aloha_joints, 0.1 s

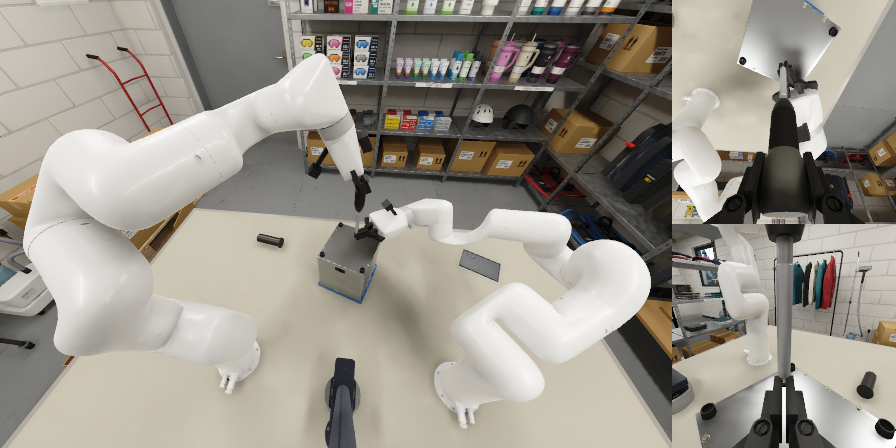R joints -57 64 81 124 29 60 -113, 406 -22 1012, -50 86 -4, 86 50 0, 3. L joints 5 -15 26 99 26 79 127, 396 -4 1223, 6 -42 -91, 99 14 0, 34. Camera -81 9 1568, 68 8 -73, 11 -99 0
[0.084, -0.254, 0.450, 1.722, 0.455, 1.375, 2.221, 0.38, -0.991, 1.108, 1.422, 2.164, 0.498, 1.046, -1.978, 0.03]

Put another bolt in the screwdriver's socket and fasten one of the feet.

[0.083, -0.246, 0.451, 1.697, 0.450, 1.391, 2.229, 0.22, -0.992, 1.111, 1.423, 2.164, 0.500, 1.046, -1.979, 0.04]
